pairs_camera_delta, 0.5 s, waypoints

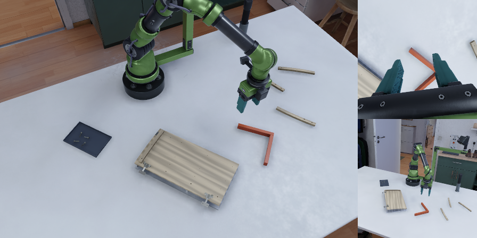R 240 -51 1080, -3 55 83, 86 -42 31, 57. Camera 967, 0 -59 -81

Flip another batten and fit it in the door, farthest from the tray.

position x=+123 y=-27 z=+46 rotation rx=+1.4 ry=-12.8 rz=-16.5 grip=-2
